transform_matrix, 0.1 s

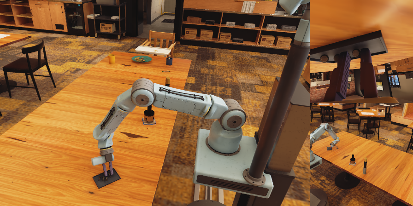R 577 189 19, -34 46 -82, -80 -59 0, 17. Base. Camera 219 942 881, 17 -85 -49, -97 -22 4
matrix: 0.488 -0.805 -0.338 0.577 -0.658 -0.594 0.463 0.189 -0.573 -0.004 -0.819 0.019; gripper: 0.017
base: 0.000 0.000 0.000

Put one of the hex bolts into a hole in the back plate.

matrix: 0.488 -0.805 -0.337 0.578 -0.659 -0.593 0.463 0.189 -0.573 -0.004 -0.820 0.019; gripper: 0.000
